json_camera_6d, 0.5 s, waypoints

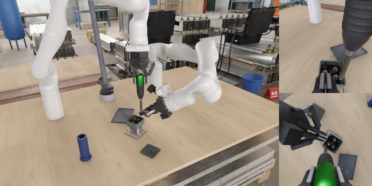R 2 -60 894, 3 90 42, -100 0 9, 32. L 20 84 907, -69 32 65, 54 -37 76, 2. Camera 605, -3 -90 -43
{"right": {"position": [0.002, -0.060, 0.894], "rotation": [-0.080, 0.426, -0.901, -0.996, -0.003, 0.087], "gripper": 0.032}, "left": {"position": [0.020, 0.084, 0.907], "rotation": [-0.485, -0.870, -0.083, 0.535, -0.371, 0.759], "gripper": 0.002}}

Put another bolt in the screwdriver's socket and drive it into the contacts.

{"right": {"position": [0.001, -0.059, 0.894], "rotation": [-0.080, 0.426, -0.901, -0.996, 0.001, 0.089], "gripper": 0.000}, "left": {"position": [0.020, 0.084, 0.907], "rotation": [-0.485, -0.870, -0.083, 0.535, -0.371, 0.759], "gripper": 0.006}}
